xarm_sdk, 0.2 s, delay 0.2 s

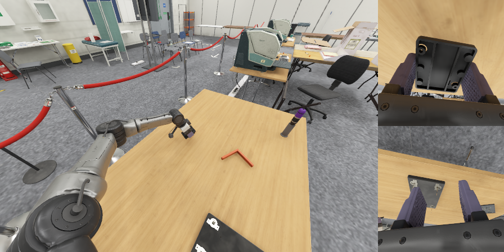R 440 -376 946, -10 31 -95, -74 -66 -14, 51. L 557 555 831, 43 -9 -90, 13 99 -3, 68. Base. Head 54 43. Camera 209 67 1442, 43 59 -68, 81 -59 0
right.set_servo_cartesian([439.7, -375.9, 945.9, -171.7, 16.8, -45.8])
right.set_gripper_position(464)
left.set_servo_cartesian([556.9, 554.9, 830.7, -177.8, 25.9, 173.5])
left.set_gripper_position(616)
base.move(0.0, 0.0, 0.0)
head.move(53.9, 43.0)

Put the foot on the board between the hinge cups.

right.set_servo_cartesian([449.5, -278.2, 955.2, -173.2, 38.2, -62.3])
left.set_servo_cartesian([535.9, 476.2, 857.7, -166.4, 30.3, 173.1])
left.set_gripper_position(525)
head.move(53.8, 43.1)
